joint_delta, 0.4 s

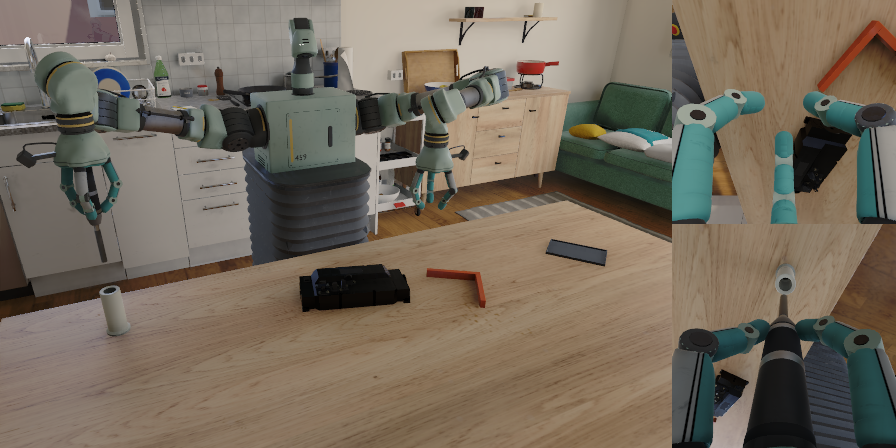R joints 141 71 -122 76 -134 140 -42, 411 -581 280, 2 -1 -100, -98 18 -2, 23, tips 0 -22 146, 18 9 145, -15 8 144. L joints 113 42 -104 116 -105 102 68, 432 187 172, 0 0 -100, 87 49 0, 40, tips 0 28 147, 24 -14 146, -24 -14 147. Torso joints 254. Base. Camera 1376 -507 625, -83 38 -41, 41 91 -1

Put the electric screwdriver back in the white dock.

R463523521525512462535485t502523488i476479481m515489490 L500500500500500500500499t500501500i500500500m500500500 B500500500
